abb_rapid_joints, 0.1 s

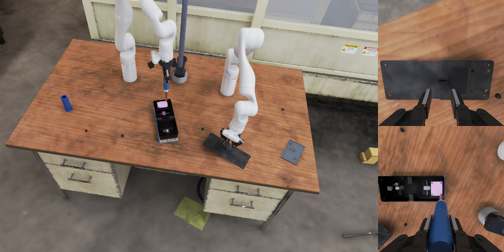R joints 53 11 1 104 0 65 -122, 284 -39 1018, 0 0 -100, -94 -34 0, 30. L joints -5 40 3 93 -9 51 36, 542 354 847, -5 -10 -99, -39 -91 11, 34. Camera 1488 197 2151, -62 -4 -79, -14 99 5
T_ROB_R: MoveAbsJ [53.0,11.1,0.9,103.8,-0.2,65.0,-122.3], vmax, fine, tool0;
T_ROB_R: g_MoveTo 29.7;
T_ROB_L: MoveAbsJ [-4.9,40.2,2.6,92.7,-9.5,51.1,36.1], vmax, fine, tool0;
T_ROB_L: g_MoveTo 34.1;

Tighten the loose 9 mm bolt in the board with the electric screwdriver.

T_ROB_R: MoveAbsJ [53.0,11.6,1.0,104.0,-0.1,64.7,-122.3], vmax, fine, tool0;
T_ROB_R: g_MoveTo 19.9;
